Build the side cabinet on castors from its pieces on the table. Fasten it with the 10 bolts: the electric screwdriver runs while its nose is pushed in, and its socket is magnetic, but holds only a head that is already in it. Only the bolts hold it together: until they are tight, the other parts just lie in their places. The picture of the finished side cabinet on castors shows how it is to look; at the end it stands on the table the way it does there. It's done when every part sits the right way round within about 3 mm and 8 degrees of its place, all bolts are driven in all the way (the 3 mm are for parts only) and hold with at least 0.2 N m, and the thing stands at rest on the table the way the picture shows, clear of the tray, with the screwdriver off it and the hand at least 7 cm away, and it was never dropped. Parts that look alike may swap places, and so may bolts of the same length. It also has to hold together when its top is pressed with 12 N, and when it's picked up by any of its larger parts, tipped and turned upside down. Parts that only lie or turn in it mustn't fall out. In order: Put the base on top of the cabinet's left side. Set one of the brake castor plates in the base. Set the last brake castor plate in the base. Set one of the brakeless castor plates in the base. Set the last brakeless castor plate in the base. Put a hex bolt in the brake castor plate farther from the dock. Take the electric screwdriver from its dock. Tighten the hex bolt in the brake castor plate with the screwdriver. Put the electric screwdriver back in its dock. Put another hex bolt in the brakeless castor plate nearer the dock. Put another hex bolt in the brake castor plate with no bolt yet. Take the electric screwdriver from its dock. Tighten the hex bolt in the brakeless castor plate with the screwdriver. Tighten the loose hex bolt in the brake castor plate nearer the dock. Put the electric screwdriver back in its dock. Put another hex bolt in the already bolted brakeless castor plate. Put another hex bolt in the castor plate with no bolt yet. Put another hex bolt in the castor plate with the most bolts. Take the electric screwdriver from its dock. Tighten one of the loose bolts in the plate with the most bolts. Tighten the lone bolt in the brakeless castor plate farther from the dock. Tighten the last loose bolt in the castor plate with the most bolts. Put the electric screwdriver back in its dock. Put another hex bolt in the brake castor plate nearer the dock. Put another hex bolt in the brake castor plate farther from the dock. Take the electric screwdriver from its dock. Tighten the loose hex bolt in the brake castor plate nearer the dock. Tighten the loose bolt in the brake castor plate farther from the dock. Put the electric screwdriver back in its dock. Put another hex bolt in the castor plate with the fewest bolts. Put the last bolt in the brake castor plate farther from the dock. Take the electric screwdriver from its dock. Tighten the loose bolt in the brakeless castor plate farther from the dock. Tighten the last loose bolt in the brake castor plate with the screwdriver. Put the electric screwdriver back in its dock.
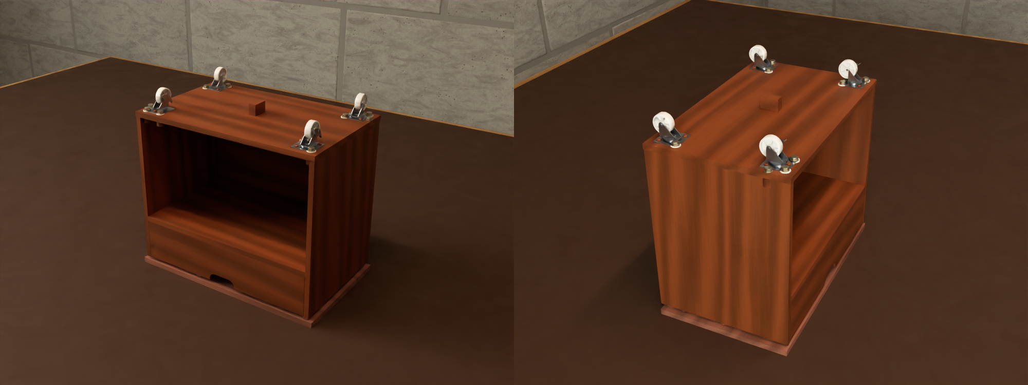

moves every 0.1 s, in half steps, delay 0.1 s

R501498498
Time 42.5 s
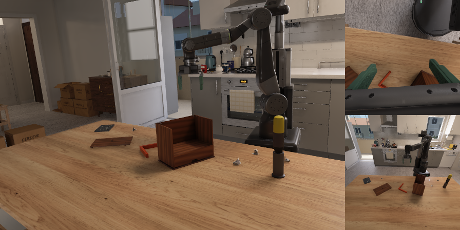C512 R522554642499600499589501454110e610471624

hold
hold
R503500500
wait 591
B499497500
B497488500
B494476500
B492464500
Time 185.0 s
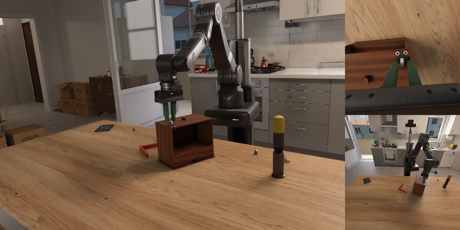C512 R493571541498600499414498449019e545463601

hold
R500496503
R500490503
R500482503
R499476504
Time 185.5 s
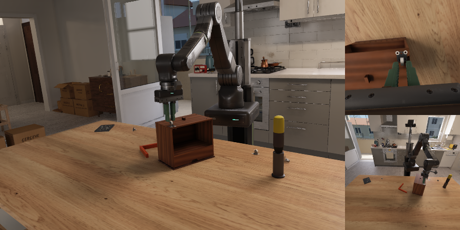C512 R493570541498600499414498449014e545463601

R498474509
R497476510
R498480509
R498486506
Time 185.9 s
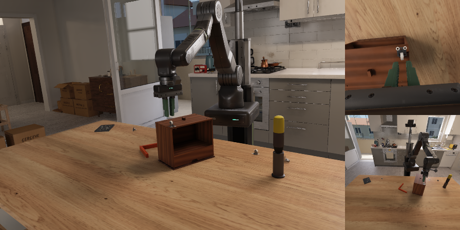C512 R492565542498600499414498449014e545460604

R499490504
hold
hold
hold
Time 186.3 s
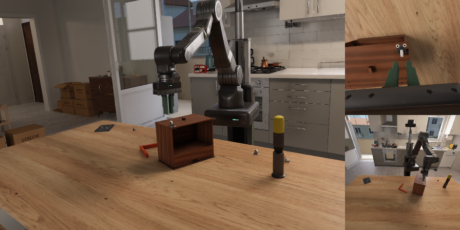C512 R491563543498600499414498449014e545460605

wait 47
R504494501
R513484500500498500500
R526478500500490500500
R537484498500478500500
R545494497500470500500
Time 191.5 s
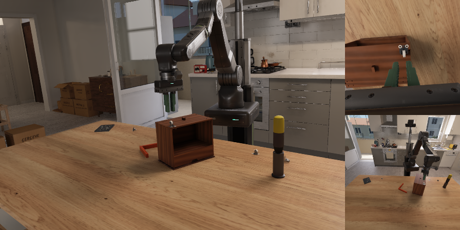C512 R494560543498600499416498446014e547458606

R548498497500466500500
R550502501500464500500
R549504502500462500500
R550506501500462500500
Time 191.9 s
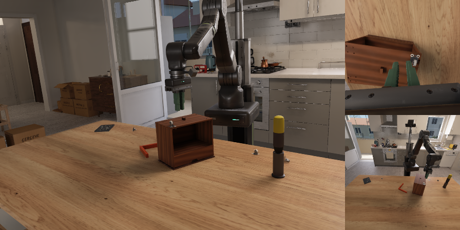C512 R504560542498600499432498427014e553455607

R550508501500464500500
R550508501500464500500
R549510502501464498500
R548512504501464498500
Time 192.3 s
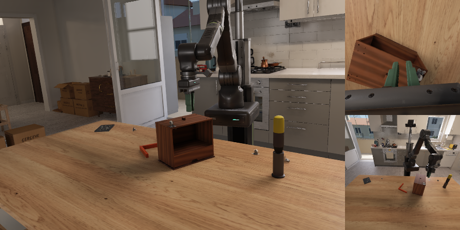C512 R515562542498600499456498410014e558453608

R548512504500462500500
R549512505500462500500
R549512505500464500500
R548512504500464500500
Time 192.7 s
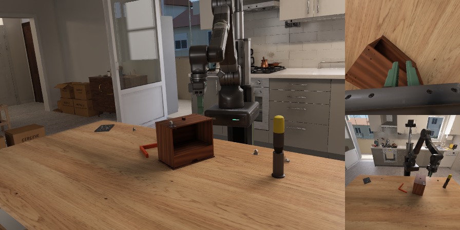C512 R526565543498600499483498401014e563452609

R546512506498464499500
R547514508501464498500
R547514508500464500500
R547516508500462500500
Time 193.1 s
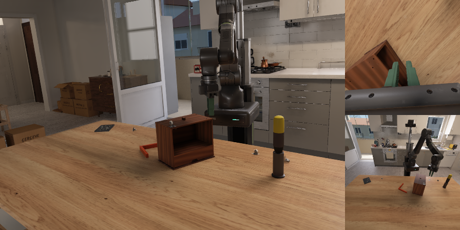C512 R536568544498600498511499401014e567451609

R547516508500462500500
R545518510501464498500
R545516510500464500500
R544518512500464500500
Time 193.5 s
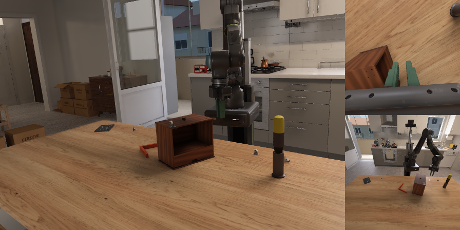C512 R546572545499600498539499408014e572450609

R546518513500464500500
R544520512500464500500
R544520512498464499500
R543520513501462498500
